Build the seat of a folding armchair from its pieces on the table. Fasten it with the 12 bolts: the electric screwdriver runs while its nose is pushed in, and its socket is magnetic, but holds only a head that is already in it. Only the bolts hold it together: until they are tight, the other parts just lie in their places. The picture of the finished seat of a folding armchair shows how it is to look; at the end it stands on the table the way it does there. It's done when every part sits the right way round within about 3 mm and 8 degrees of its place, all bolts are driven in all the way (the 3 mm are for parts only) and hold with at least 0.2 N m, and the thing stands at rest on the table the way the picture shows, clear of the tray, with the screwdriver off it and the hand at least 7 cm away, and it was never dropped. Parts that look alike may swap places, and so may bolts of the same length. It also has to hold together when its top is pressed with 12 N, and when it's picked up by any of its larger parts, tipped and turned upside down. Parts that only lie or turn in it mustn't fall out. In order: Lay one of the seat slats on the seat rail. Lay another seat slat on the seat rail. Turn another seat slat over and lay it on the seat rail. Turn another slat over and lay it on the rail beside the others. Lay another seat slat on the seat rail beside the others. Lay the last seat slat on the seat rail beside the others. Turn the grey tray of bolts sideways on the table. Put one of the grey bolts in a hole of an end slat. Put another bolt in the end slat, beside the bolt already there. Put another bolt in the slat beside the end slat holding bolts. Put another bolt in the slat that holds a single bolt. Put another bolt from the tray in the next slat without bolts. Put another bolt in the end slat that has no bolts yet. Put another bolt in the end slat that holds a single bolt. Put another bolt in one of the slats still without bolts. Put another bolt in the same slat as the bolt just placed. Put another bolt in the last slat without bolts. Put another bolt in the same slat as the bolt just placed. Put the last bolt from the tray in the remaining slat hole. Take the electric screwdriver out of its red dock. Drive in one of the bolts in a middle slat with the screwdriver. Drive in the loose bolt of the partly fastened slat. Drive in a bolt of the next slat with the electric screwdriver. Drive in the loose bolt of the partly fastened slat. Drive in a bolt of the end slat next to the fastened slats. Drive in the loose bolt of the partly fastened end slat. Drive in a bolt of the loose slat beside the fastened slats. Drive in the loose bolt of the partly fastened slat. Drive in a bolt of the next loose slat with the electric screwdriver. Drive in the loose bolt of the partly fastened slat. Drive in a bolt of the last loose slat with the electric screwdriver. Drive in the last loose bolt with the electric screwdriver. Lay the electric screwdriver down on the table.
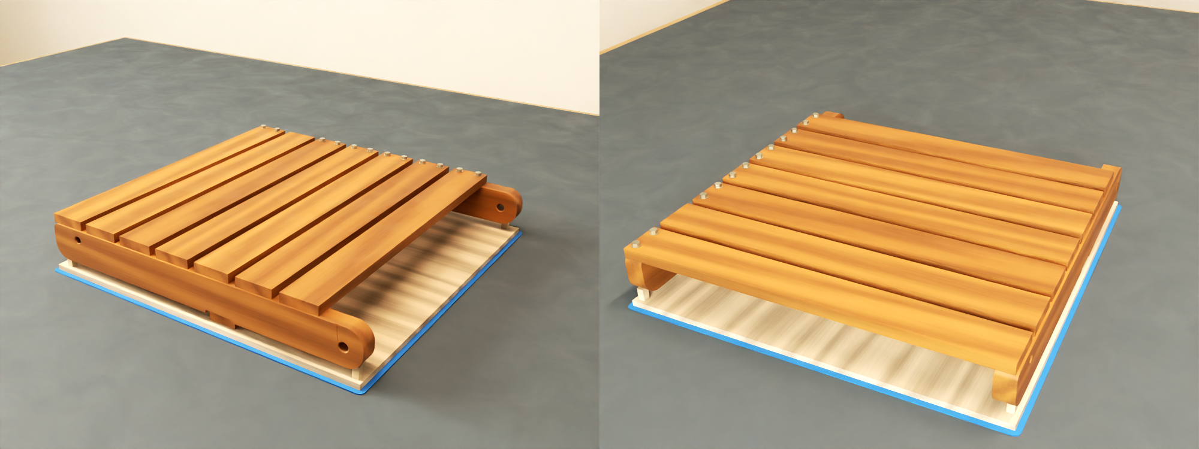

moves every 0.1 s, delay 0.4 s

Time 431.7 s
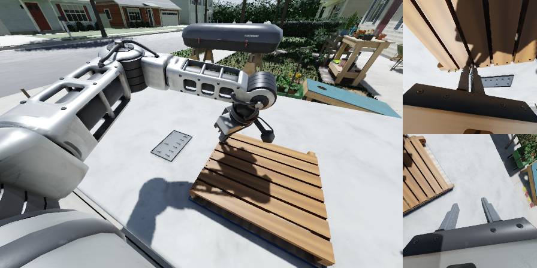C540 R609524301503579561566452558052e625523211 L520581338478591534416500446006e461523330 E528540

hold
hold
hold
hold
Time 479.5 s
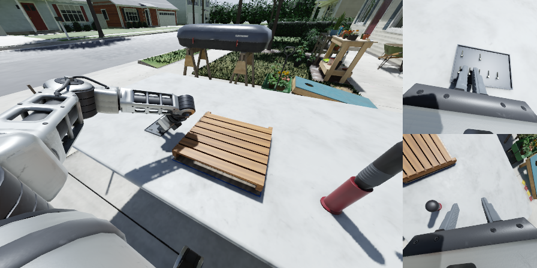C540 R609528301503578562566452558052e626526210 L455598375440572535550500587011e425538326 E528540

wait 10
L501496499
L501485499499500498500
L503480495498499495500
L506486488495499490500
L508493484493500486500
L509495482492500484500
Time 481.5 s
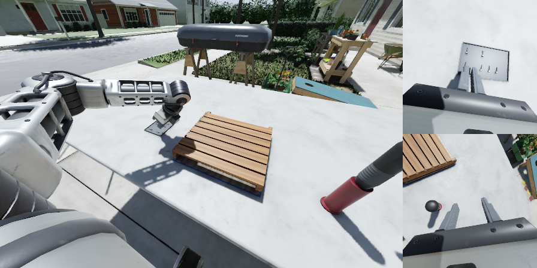C540 R609528301503578562566452558052e626525210 L458591369453583528550499587006e420536323 E528540

L511494480491500483500
L511494480491499483500
L511494481491499483500
L511494481491500483500
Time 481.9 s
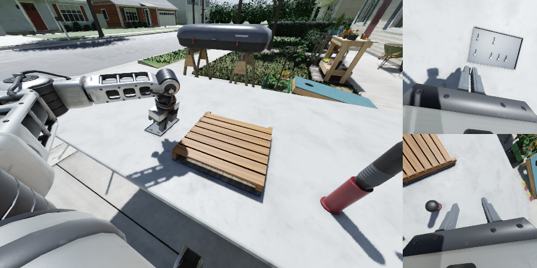C540 R609528301503578562566452558052e626525210 L462589361475595516548498588006e413535319 E528540

L511494480491500484500
L510493480490499484500
L510492480490499483500
L510492481490500483500
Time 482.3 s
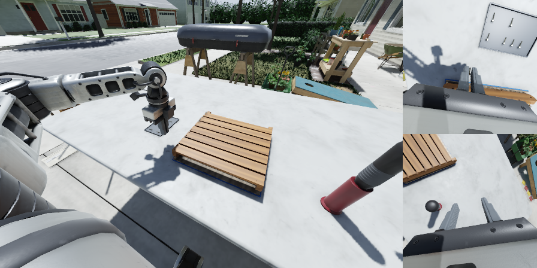C540 R609528301503578562566452558052e626526210 L467587352500600504547497588006e406535314 E528540

L511492481491500484500
L511492481491499484500
L511492480491499484500
L510492481491500484500
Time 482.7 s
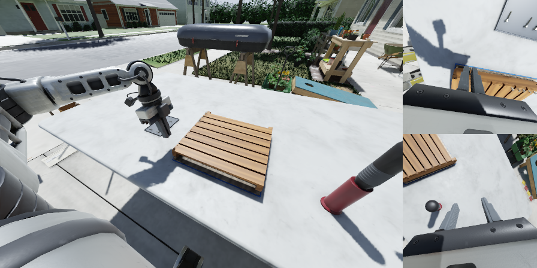C540 R609528301503578562566452558052e626526210 L471583343524596490546498589006e400535308 E528540

L507499485492500487500
L504510491495500492500
L502514495497500496500
hold
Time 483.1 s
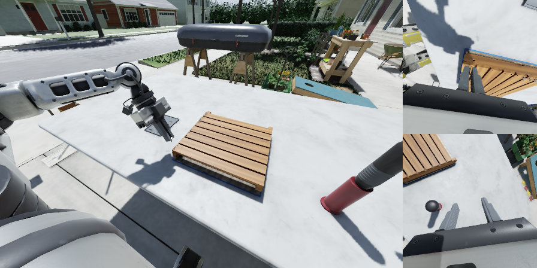C540 R609528301503578562566452558052e626525210 L476580335546586478544499590006e395535303 E528540

hold
hold
hold
hold
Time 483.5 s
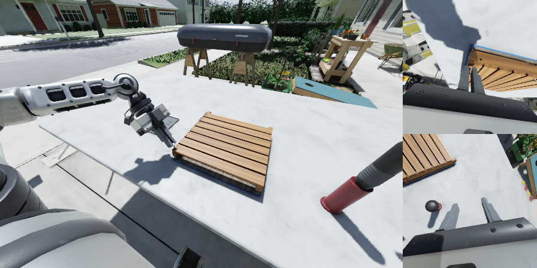C540 R609528301503579562566452558052e626525210 L478583331555579472545501590006e393535300 E528540

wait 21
L500501500
L500502500
L500503500
hold
L500502500
hold
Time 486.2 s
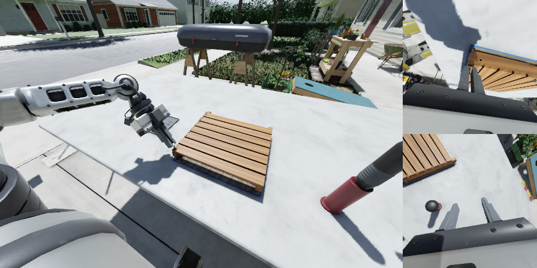C540 R609528301503578562566452558052e626525210 L478583332555579472545500590006e393535300 E528540

L500502500
hold
L500502500
L500502500
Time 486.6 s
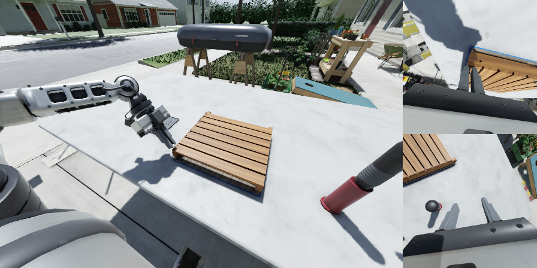C540 R609528301503578562566452558052e626525210 L478584332555579472545500590006e393535300 E528540

L500502500
L500503500
hold
hold
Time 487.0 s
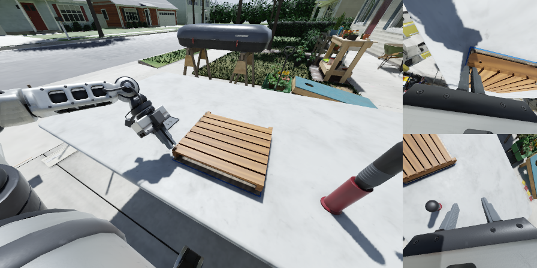C540 R609528301503578562566452558052e626525210 L478585332555579472544500590006e393536300 E528540

hold
hold
hold
hold
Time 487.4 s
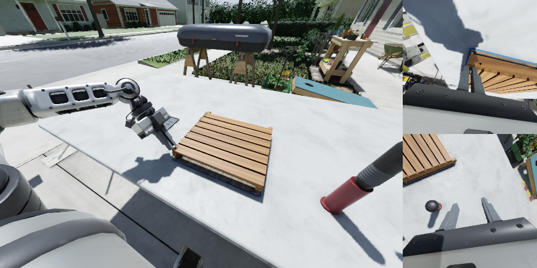C540 R609528301503578562566452558052e626525210 L478586332555579472545501590006e393536300 E528540

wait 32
L500500500500500500514
L500500500500500500503
hold
hold
L500499500
L500493500
L500487501501500501500
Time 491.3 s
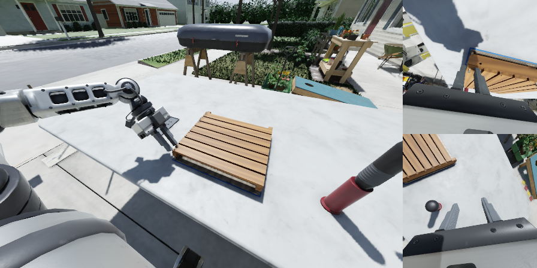C540 R609528301503578562566452558052e626525210 L478586332555579472545500590020e393536300 E528540

L498487506503500504500
L497491511506500508503
L496498515509501512500
L495504518510501515500
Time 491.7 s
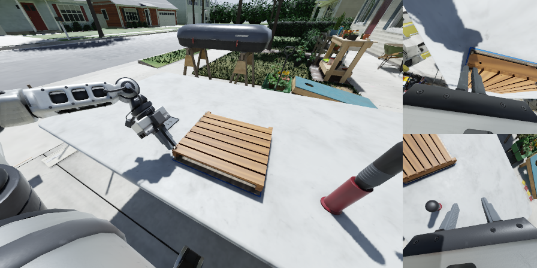C540 R609528301503579562566452558052e626525210 L478585332555579472545500590009e393536300 E528540

L495507521511501516500e513497516
L494507521511501516500
L494507520511501517500
L493507520511501517500
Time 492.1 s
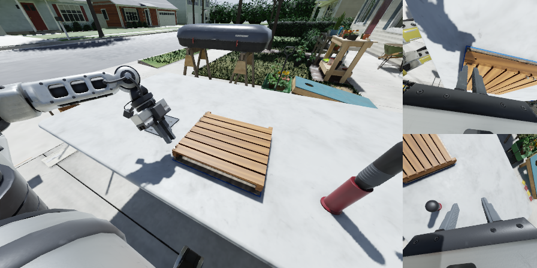C540 R609528301503578562566452558052e626525210 L476581336546586479545498589012e395535303 E528540

L494506521510501517500
L493506521510502516500e517497515
Re500503502 L493505521510502516500
L493505520511502517500e518497514
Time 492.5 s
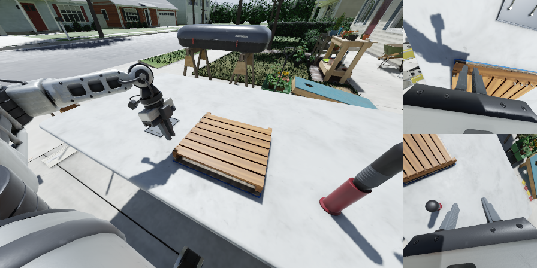C540 R609529301503578562566452558052e626526210 L474585344523597493547495588012e401536309 E528540

L494505520510501517500
L494503521510501517500
L493504521510501517500
L494504521510501517500
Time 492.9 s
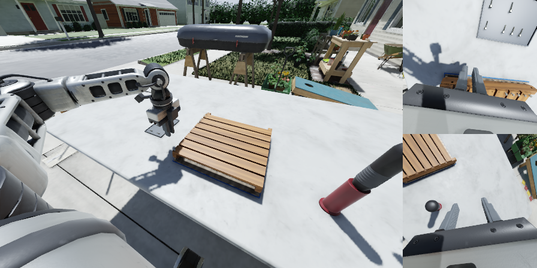C540 R609529301503578562566452558052e626526210 L471588353499600507551494586012e408536316 E528540

L494503520509501517500
L494503520509501518500
L494502520509501518500
L494504518509501516500e521500509
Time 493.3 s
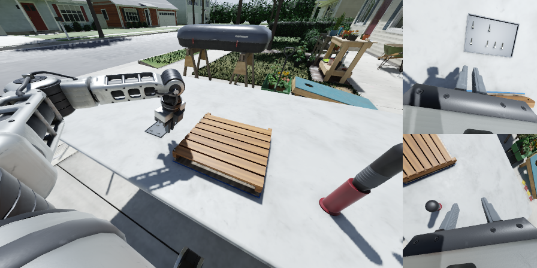C540 R609530301503579562566452558052e626527210 L468590362475594522554495584012e416536321 E528540

L494510515506501512500
L494515511504501507500
L496512505
hold
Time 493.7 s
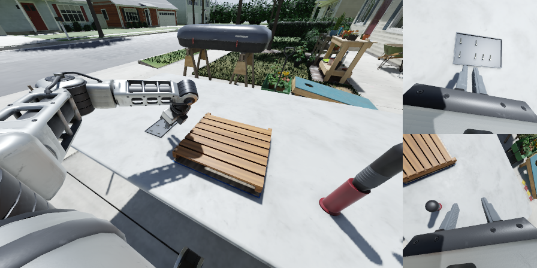C540 R609529301503579562566452558052e626527210 L466591371452581534556498583012e425537326 E528540

L500500500500500500500
L500500500
hold
hold
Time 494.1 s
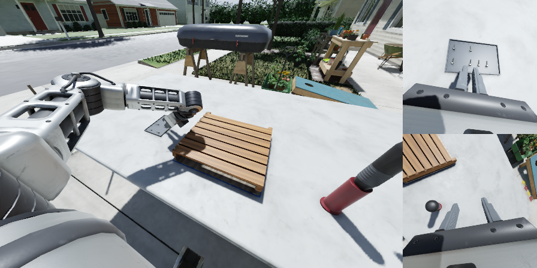C540 R609528301503578562566452558052e626526210 L463595376443572540557500582012e430537327 E528540

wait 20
L497501502
L491503506
L487505509
L487506509
L490506506
L496505503
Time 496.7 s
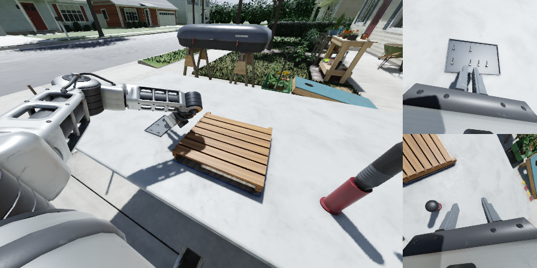C540 R609528301503578562566452558052e626526210 L463595376443572540557500582012e430537327 E528540

L499504501
L500503500
L500503500
hold
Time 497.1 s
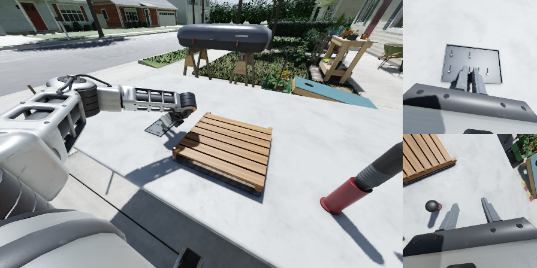C540 R609528301503578562566452558052e626526210 L458597379443572540557500582012e427538326 E528540

L500501500500500500488
hold
hold
hold
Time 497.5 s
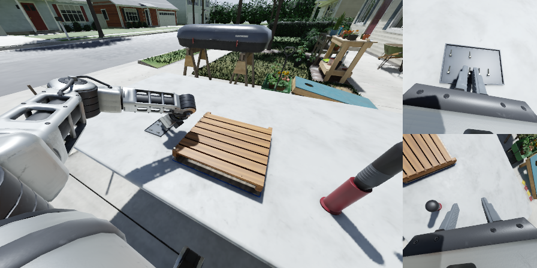C540 R609528301503578562566452558052e626526211 L458599380443572540557500582012e427538327 E528540

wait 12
L501494499499500499500
L501483498499500498500
L503481493497500494500
L506488487494499489500
L509494483492499485500
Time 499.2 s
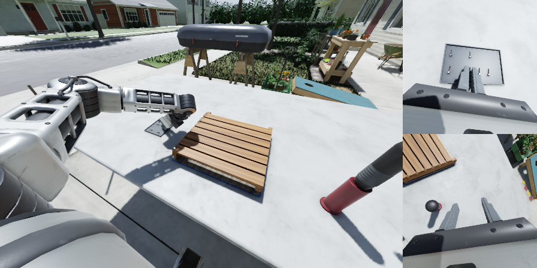C540 R609528301503578562566452558052e626526211 L458599380443572540557500582006e427538327 E528540

L510495481492499484500
L510495480491499483500
L510496480491498483500
L510496480491498483500
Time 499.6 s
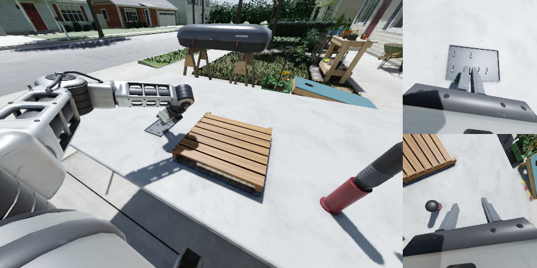C540 R609528301503578562566452558052e626526210 L459593376450579536557498582006e423536325 E528540

L510496480490499484500
L510495480490499484500
L510495481491499483500
L510494480490499483500
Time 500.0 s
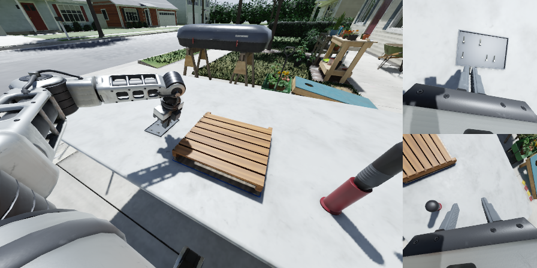C540 R609528301503578562566452558052e626526210 L463590368470592525554495584006e416535321 E528540

L510493480490499484500
L510493480490498484500
L511492480490498484500
L511492480489499484500
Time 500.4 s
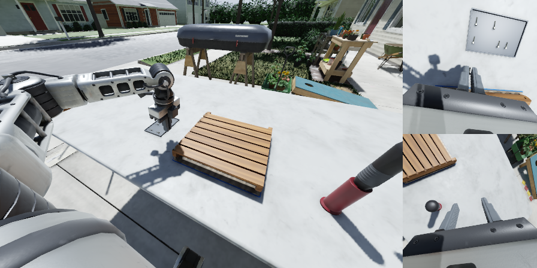C540 R609528301503578562566452558052e626526210 L468588360494599511551494586006e409535317 E528540

L511492480489499484500
L510492480489499484500
L510492480490499484500
L510492481490499484500
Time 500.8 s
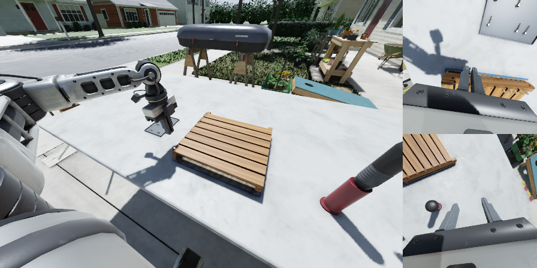C540 R609528301503578562566452558052e626526210 L472585351517598497548494588006e403535312 E528540

L509492482490499485500
L507500486492499489500
L504511491495500493500
L502513496
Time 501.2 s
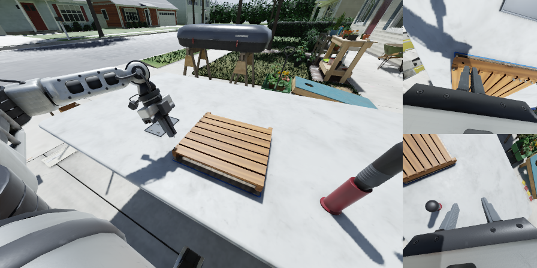C540 R609528301503578562566452558052e626526210 L477582342540590482546497589006e399536307 E528540

hold
hold
hold
hold
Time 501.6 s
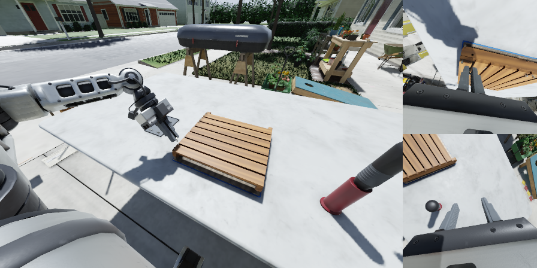C540 R609528301503578562566452558052e626526210 L480582336554579473544500590006e396536304 E528540

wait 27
L500501500
L500502500
L500502500
L500502500
L500502500
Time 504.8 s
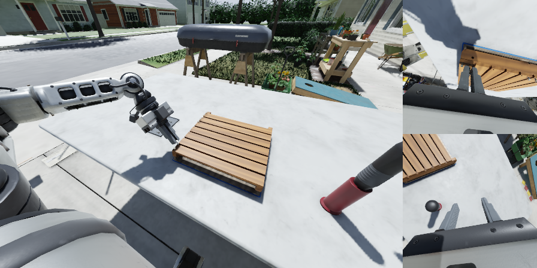C540 R609528301503578562566452558052e626526210 L480584336555579473545500590006e396536304 E528540

L500502500
hold
L500501500
L500501500
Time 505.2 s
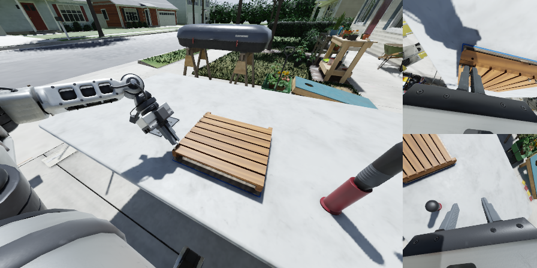C540 R609528301503578562566452558052e626526210 L480584336555579473545500590006e396536304 E528540

L499502500
L499502500
L500503500
L500504500
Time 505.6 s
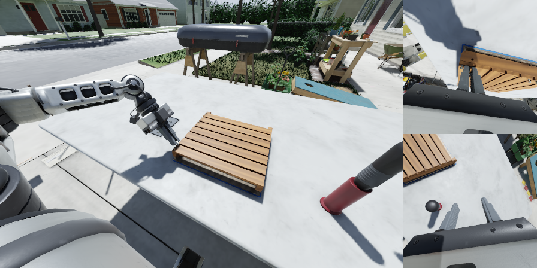C540 R609528301503578562566452558052e626526210 L480585336555579473545500590006e396537304 E528540

hold
hold
hold
hold
hold
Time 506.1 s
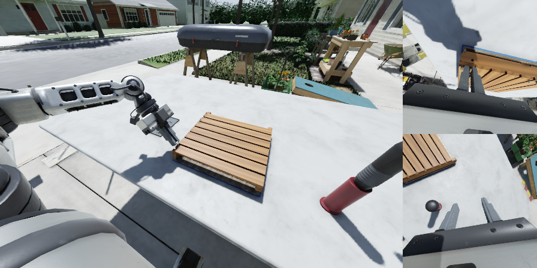C540 R609528301503578562566452558052e626526211 L480585336555579473545500589006e396537304 E528540

hold
L500502500
L501502499
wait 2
L501500500
L501499501
L500499501
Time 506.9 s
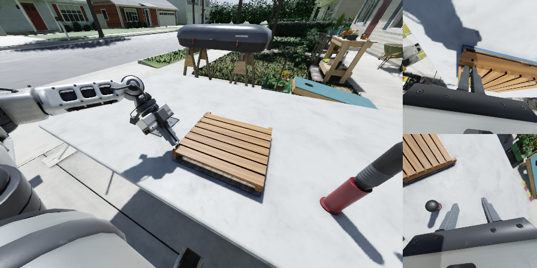C540 R609528301503578562566452558052e626526210 L480586336555579473545500590006e396537304 E528540

L499499501
L498500501
hold
L499501500
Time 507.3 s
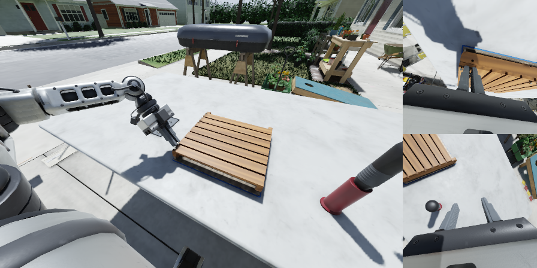C540 R609528301503578562566452558052e626526210 L480586336555579473545500589006e396537304 E528540

L499501499
hold
L500500499
hold
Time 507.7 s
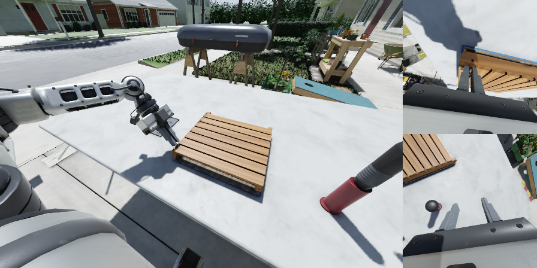C540 R609528301503578562566452558052e626526211 L480586336555579473545500589006e396537304 E528540

L500500500
hold
L500501501
L500502500
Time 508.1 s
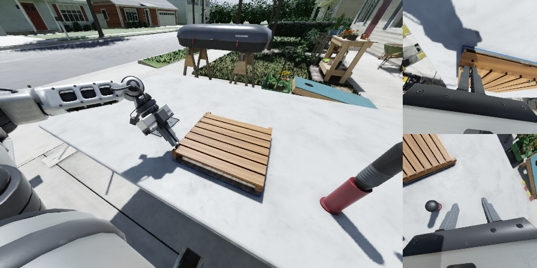C540 R609528301503578562566452558052e626526210 L480586336555579473544500590006e395537303 E528540

hold
hold
hold
hold
